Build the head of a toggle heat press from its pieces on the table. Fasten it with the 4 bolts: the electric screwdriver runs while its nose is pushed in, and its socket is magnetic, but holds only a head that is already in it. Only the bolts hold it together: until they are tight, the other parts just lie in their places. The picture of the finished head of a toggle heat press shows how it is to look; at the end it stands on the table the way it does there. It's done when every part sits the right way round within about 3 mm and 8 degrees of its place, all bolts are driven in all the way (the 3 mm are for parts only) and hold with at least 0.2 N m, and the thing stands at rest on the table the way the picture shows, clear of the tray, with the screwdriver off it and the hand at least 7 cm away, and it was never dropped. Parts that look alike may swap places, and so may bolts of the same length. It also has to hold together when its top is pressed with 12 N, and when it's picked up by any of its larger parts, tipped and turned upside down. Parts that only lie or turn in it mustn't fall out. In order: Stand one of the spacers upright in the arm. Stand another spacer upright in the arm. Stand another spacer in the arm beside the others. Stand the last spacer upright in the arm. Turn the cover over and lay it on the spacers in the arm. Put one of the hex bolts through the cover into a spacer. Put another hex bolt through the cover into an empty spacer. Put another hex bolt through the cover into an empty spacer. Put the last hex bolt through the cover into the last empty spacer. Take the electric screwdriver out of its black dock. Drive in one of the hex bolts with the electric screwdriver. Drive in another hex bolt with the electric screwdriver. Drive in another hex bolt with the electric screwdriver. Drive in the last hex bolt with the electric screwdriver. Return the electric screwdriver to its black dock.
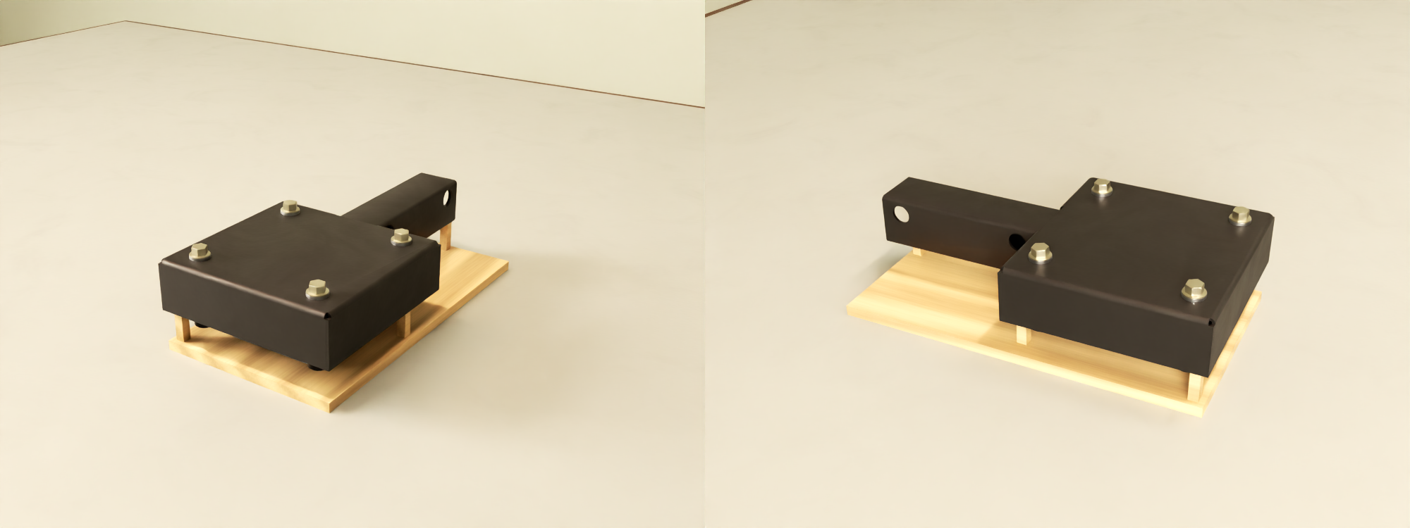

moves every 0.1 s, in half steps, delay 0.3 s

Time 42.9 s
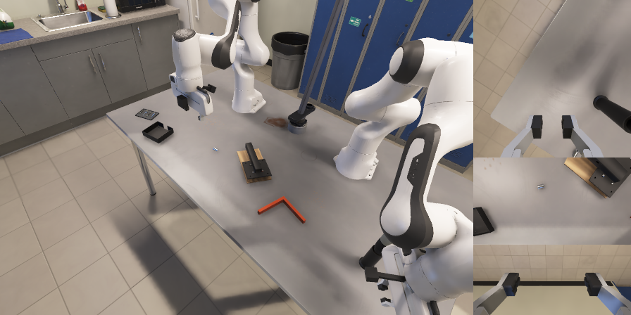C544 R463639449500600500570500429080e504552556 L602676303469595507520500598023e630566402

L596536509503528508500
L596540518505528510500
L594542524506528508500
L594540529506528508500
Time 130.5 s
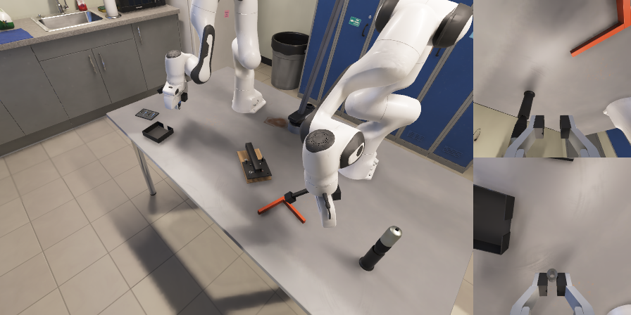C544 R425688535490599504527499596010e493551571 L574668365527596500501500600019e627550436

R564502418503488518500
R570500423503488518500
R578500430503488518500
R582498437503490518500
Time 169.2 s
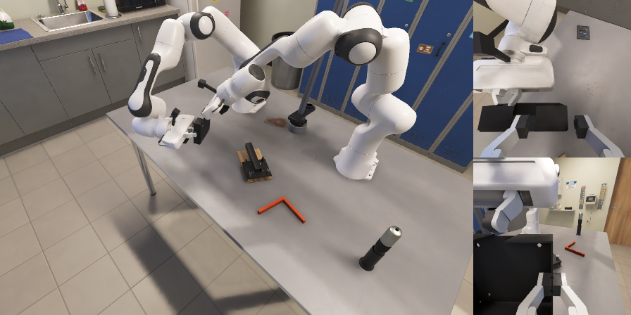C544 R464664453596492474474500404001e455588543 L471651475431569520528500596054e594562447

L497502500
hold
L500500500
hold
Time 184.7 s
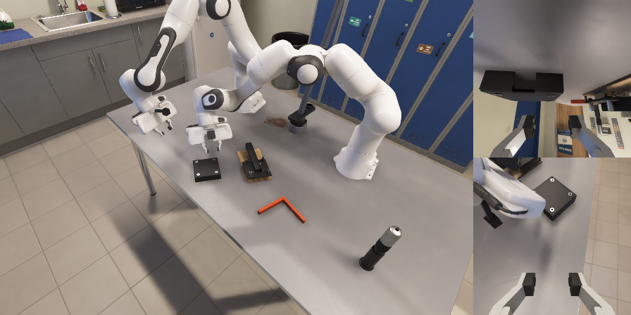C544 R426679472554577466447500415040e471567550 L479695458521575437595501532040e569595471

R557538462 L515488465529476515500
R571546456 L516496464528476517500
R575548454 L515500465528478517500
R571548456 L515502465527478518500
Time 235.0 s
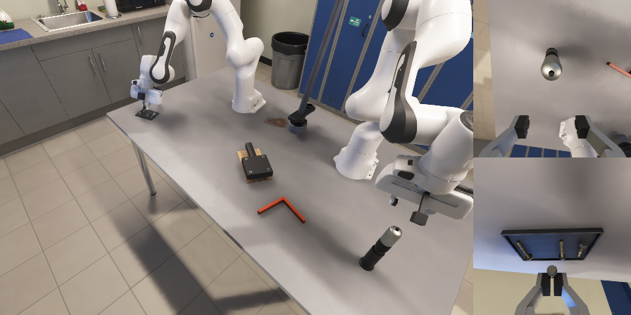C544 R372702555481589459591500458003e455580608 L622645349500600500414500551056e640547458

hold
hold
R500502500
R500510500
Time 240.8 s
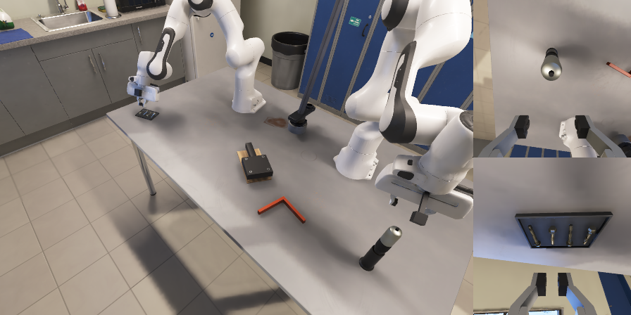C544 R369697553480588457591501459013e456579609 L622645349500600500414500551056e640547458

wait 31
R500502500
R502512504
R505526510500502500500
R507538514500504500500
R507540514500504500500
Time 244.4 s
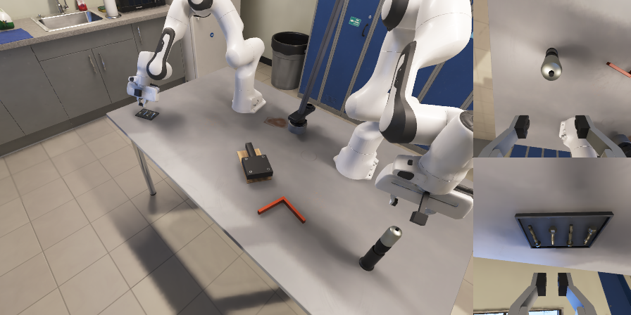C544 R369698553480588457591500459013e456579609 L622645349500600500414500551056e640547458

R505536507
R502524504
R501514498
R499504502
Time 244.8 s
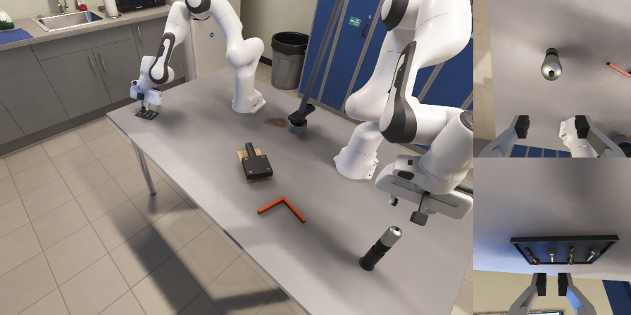C544 R370705556479588458590500457013e454583611 L622645349500600500414500551056e640547458

R500502500
R502502501
hold
hold
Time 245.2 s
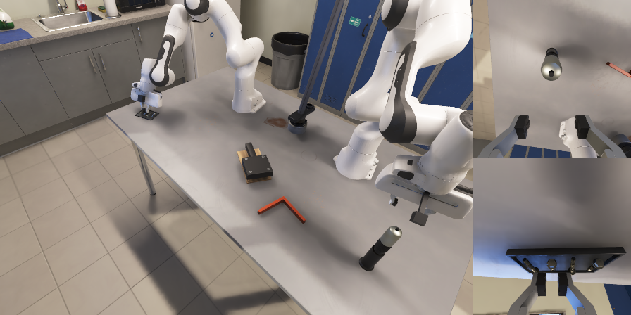C544 R370708556479588458590500457013e452585611 L622645349500600500414500551056e640547458

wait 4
R499502502
R499506502
R500508500
R501506498
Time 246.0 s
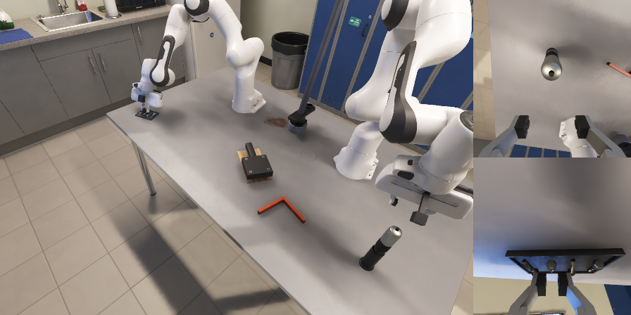C544 R370708556479588458590500457013e452585611 L622645349500600500414500551056e640547458

R500504500
R502504501
R500504500
R500502500
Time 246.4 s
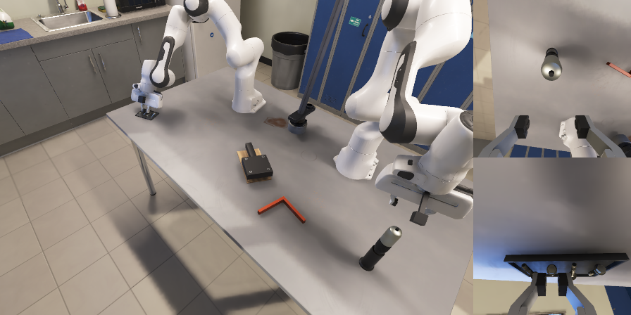C544 R370709556479588458590500457013e452586611 L622645349500600500414500551056e640547458

hold
R500500500500500500486
hold
hold
hold
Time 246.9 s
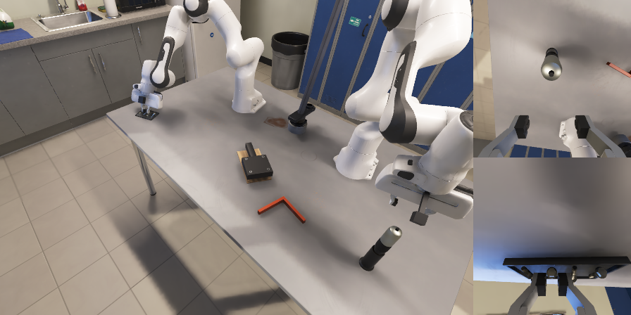C544 R370710556479588458590500457013e451587611 L622645349500600500414500551056e640547458

hold
hold
hold
hold
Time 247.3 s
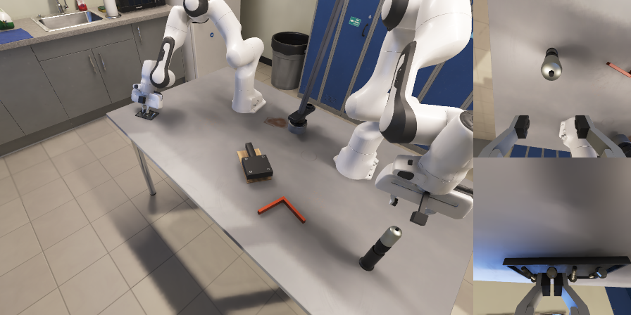C544 R370710556479588458590500457004e451587611 L622645349500600500414500551056e640547458

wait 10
R502488501
R502474501
R508458494503502500500
R521452482505506497500
R544460459512510492500
R566478440518514489500
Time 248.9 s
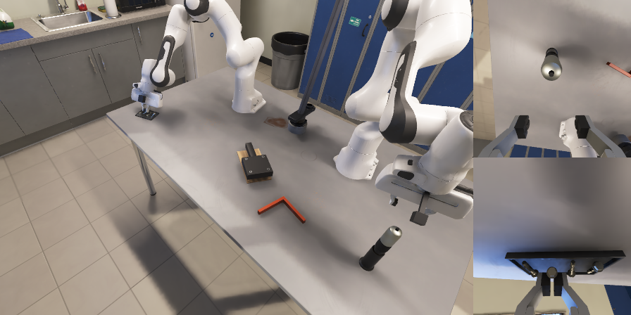C544 R371707556479588458590501457003e453585611 L622645349500600500414500551056e640547458

R579490428522516487500
R580494430523518486500 L500500500
R580494430523518486500
R582494428522520484500
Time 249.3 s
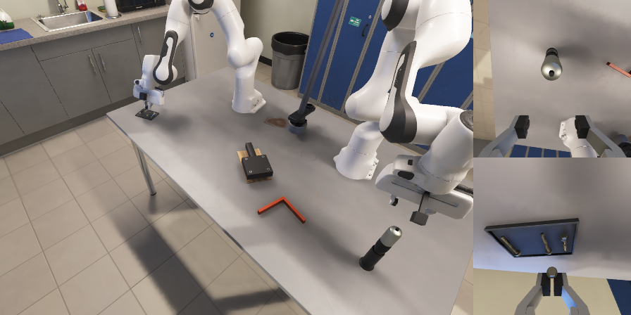C544 R379700549481592465587500450003e458573599 L622645349500600500414500551056e640547458

R580492427522520484500
R582494425522518484500
R582494425520516483500
R583494427519518482500
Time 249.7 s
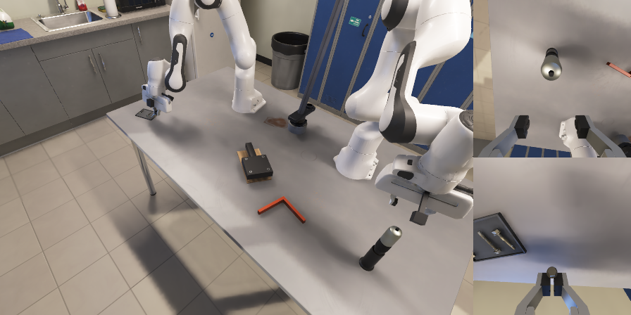C544 R396699534487597482579499438003e466563574 L622645349500600500414500551056e640547458

R583492427517518480500
R583492427517518480500
R582494431516518479500
R581496432516518479500
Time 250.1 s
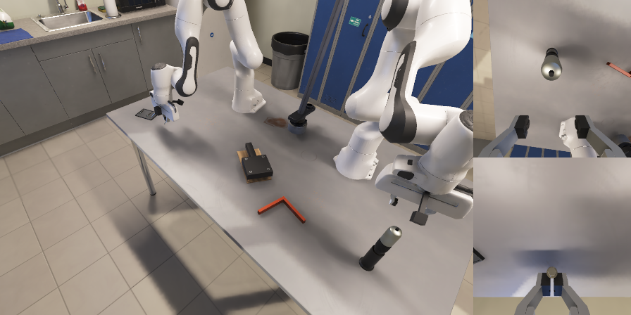C544 R414698519497600497569500428003e476560560 L622645349500600500414500551056e640547458

R580494430513518479500
R586494426514518478500
R587494428513518477500
R587494428511518478500
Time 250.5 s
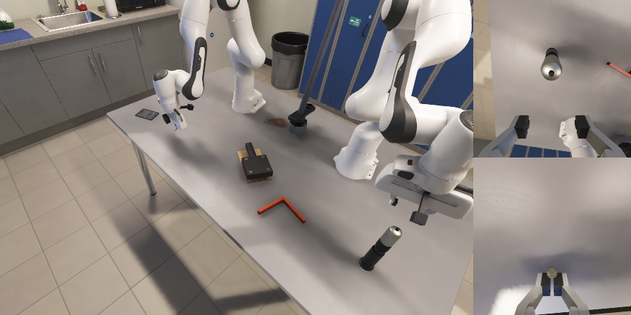C544 R431696504511599508558500418003e482559554 L622645349500600500414500551056e640547458

R585492428510518477500
R585492428508518475500
R585492428508518475500
R583492427508518475500
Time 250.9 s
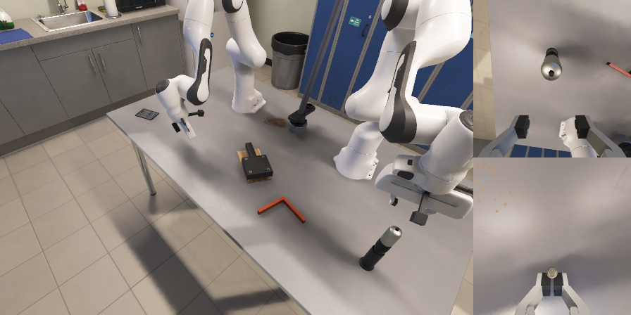C544 R449695489528595515546501411003e483561548 L622645349500600500414500551056e640547458

R583492427507518474500
R582492428505520476500
R583494427505520476500
R582494425504520474500
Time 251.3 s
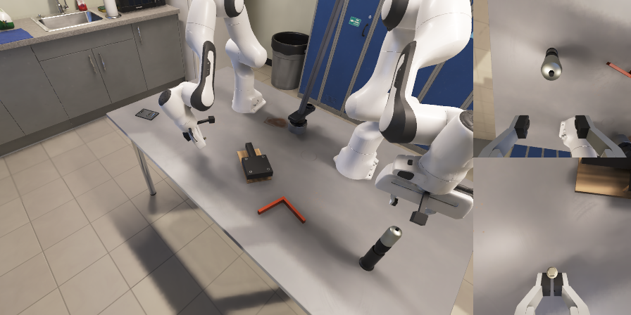C544 R468693473545588517534501406003e483564542 L622645349500600500414500551056e640547458

R580494427502520473500
R582492425501520474500
R583492424501520474500
R580492421500520476500e485536471
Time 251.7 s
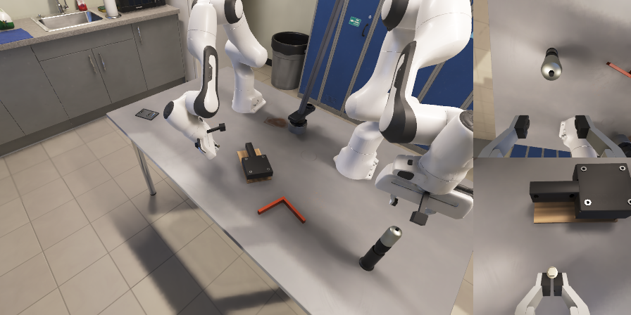C544 R485691458562578513520501402003e482570535 L622645349500600500414500551056e640547458

R575492427500520476500
R567490436499518477500
R551494451496514483500
R532498467496510489500
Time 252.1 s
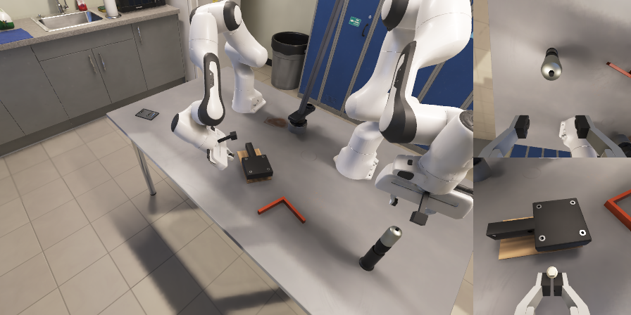C544 R503689442576565505506501400003e480577528 L622645349500600500414500551056e640547458

R513500482
hold
hold
R500502500
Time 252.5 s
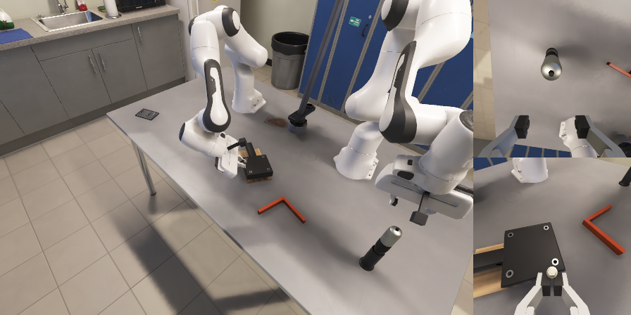C544 R515688432583555497497500400003e479582524 L622645349500600500414500551056e640547458

hold
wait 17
R508502499
R521506500
R527512500
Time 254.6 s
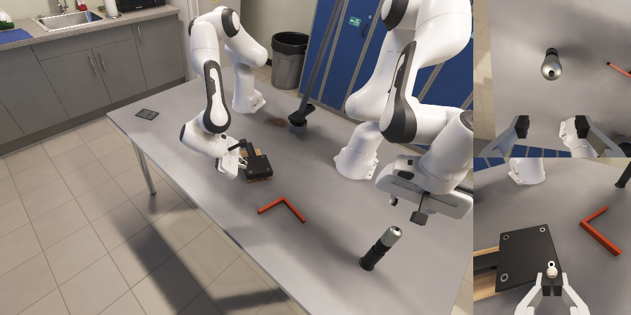C544 R515688431583555496496500400003e479583524 L622645349500600500414500551056e640547458

R523514499
R511512499
hold
R499502502
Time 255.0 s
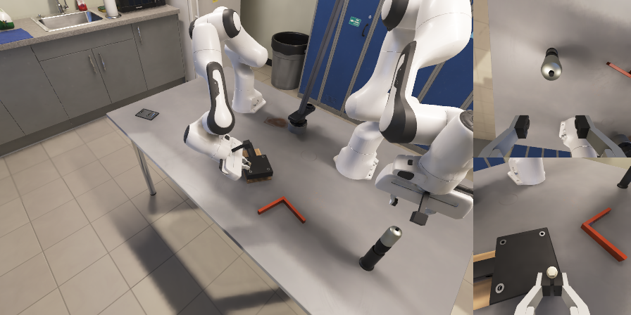C544 R519690431583555496496500400003e480583523 L622645349500600500414500551056e640547458

R499502502
hold
hold
hold
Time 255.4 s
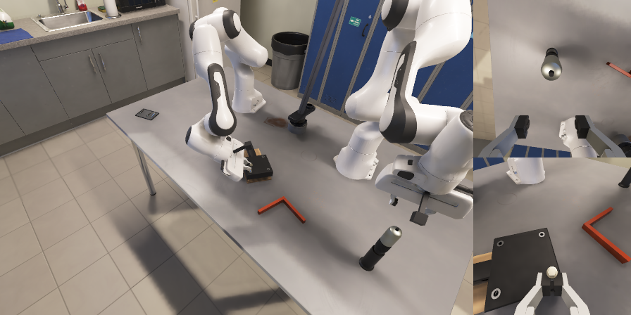C544 R520691431584555496496500400003e480584522 L622645349500600500414500551056e640547458

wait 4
R501502498
hold
R500502500
R499504502
hold
R502504501
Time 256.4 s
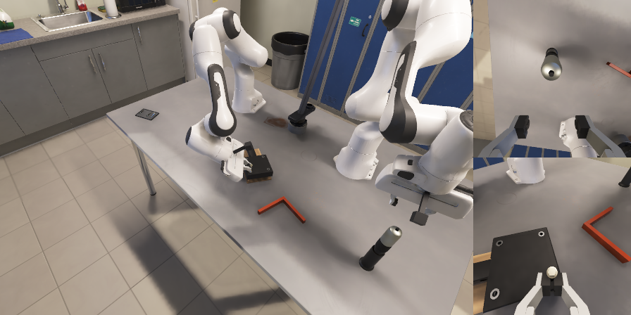C544 R520691431583555496496500400003e480584522 L622645349500600500414500551056e640547458

R502506501
hold
R500500500
hold
hold
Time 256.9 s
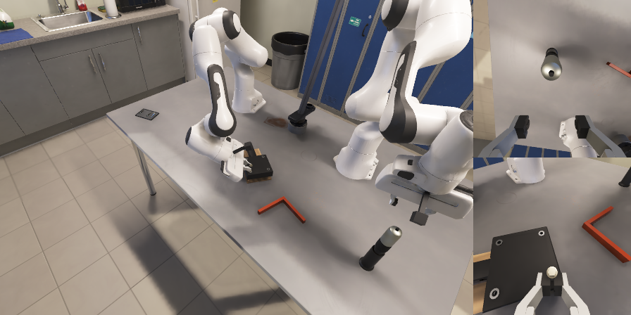C544 R520692431584555496496499400003e480584522 L622645349500600500414500551056e640547458

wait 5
R502498501
hold
R501500498
hold
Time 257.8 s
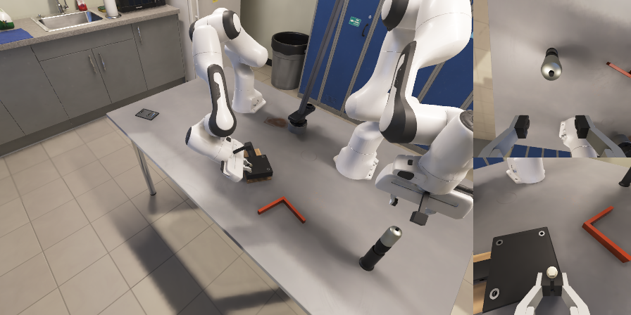C544 R520692431583555496496500400003e480584522 L622645349500600500414500551056e640547458

R500502500
R500502503
hold
hold
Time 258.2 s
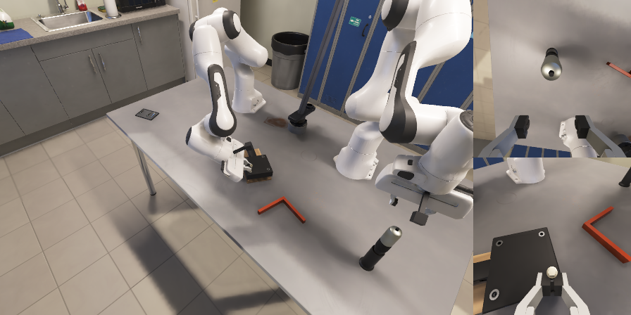C544 R520692431583555496496500400003e480584522 L622645349500600500414500551056e640547458

R499500502
R497500500
hold
R500502497
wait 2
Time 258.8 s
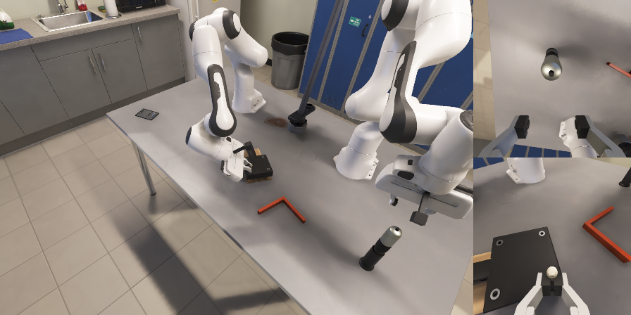C544 R520692431584555496496499400003e480584522 L622645349500600500414500551056e640547458

R503500500
hold
R502500501
R499502502
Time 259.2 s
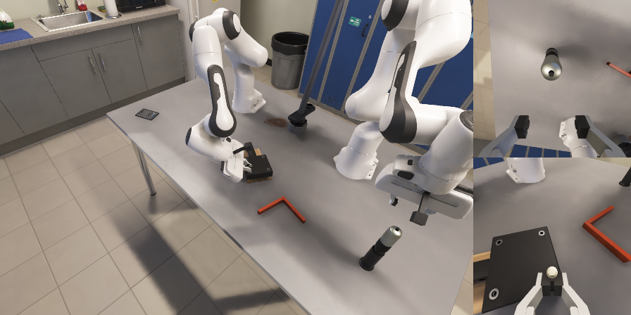C544 R520692431584555496496500400003e480584522 L622645349500600500414500551056e640547458

hold
R500502500
R500502500
R500504500
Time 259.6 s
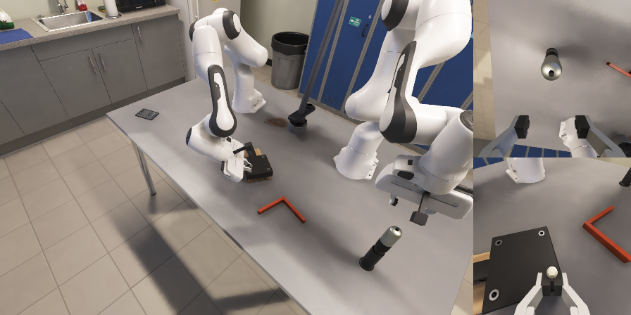C544 R520692431583555496496499400003e480584522 L622645349500600500414500551056e640547458

R498504499
R500504497
hold
R500504500
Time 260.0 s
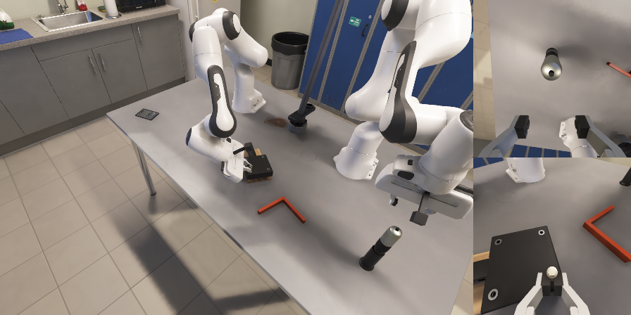C544 R520693431583555496496500400003e480585522 L622645349500600500414500551056e640547458

R499504502
R500506500
R500504500
R500504500
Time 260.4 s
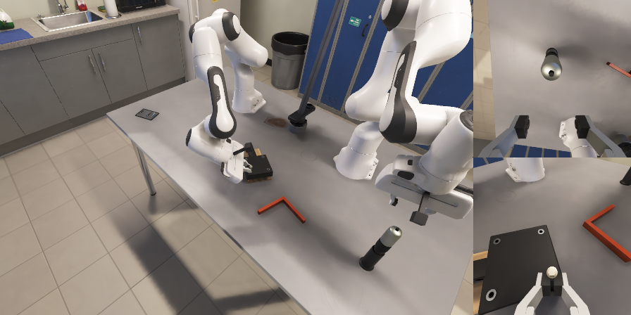C544 R520694431583555496496500400003e480585521 L622645349500600500414500551056e640547458

hold
hold
hold
hold
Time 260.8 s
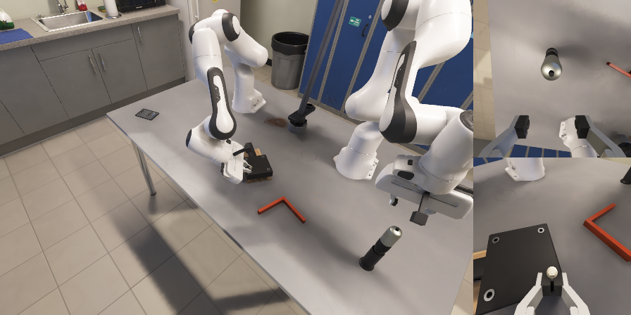C544 R520695431583555496496499400003e479586521 L622645349500600500414500551056e640547458

hold
R502500501500500500515
R500500500500500500513
R500500500
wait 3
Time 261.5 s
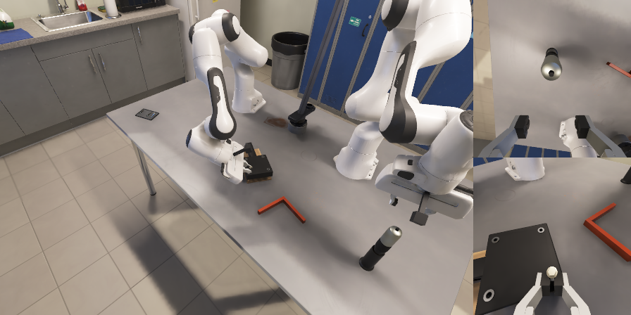C544 R520695431583555496496499400012e479586521 L622645349500600500414500551056e640547458

hold
hold
hold
hold
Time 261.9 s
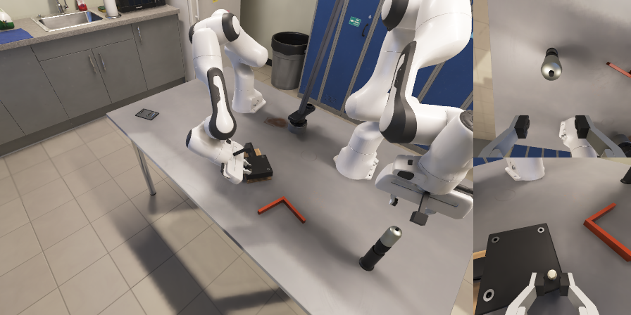C544 R520695431583555496496500400016e479586521 L622645349500600500414500551056e640547458

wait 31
R497492500
R493478499
R487462499500500500497
R485448505500502500507
R469454520500508506500
R442478545502520515500
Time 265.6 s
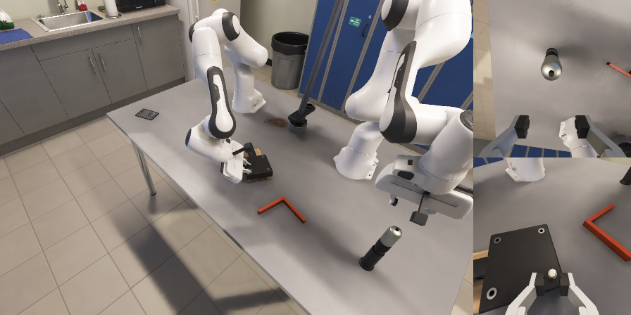C544 R520693431584555496496500400016e480585522 L622645349500600500414500551056e640547458

R422502565504528522500
R417508571504530525500
R418506569506528524500
R417508568509530524500
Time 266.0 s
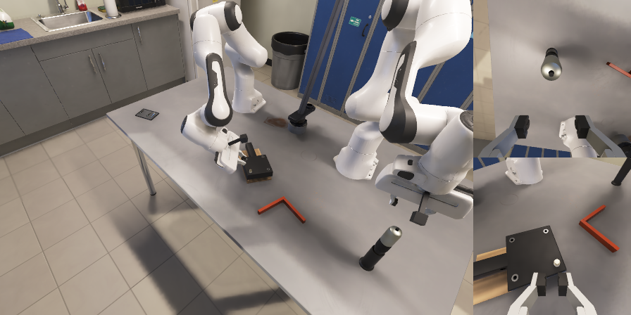C544 R513685435580559490488500401013e481575529 L622645349500600500414500551056e640547458

R415510569510530525500
R417510571511530523500
R417510571511530523500
R417510571514530523500
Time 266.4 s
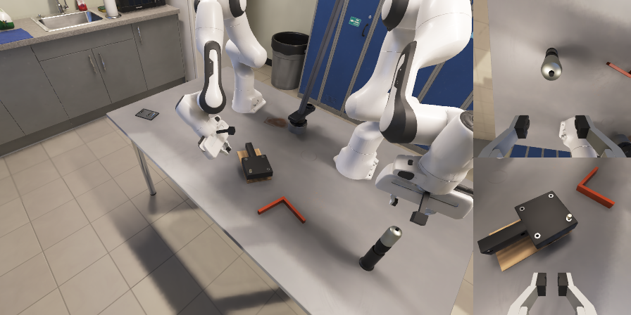C544 R495686450565572476466500406013e485564540 L622645349500600500414500551056e640547458

R418510569516530522500
R415510572517530520500
R415510572517530520500
R415510572517530520500
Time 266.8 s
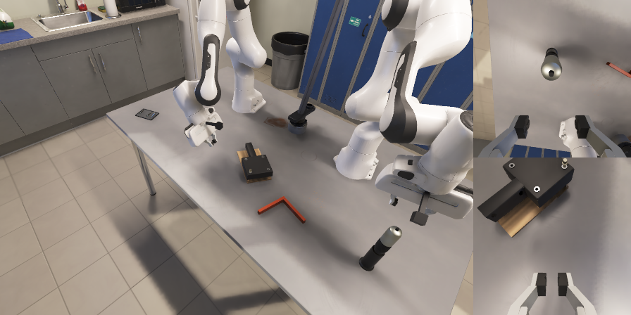C544 R477688465546584470446499416013e490558548 L622645349500600500414500551056e640547458

R415510572518530519500
R415508572520530517500
R417510573522530517500
R420510573524530515500
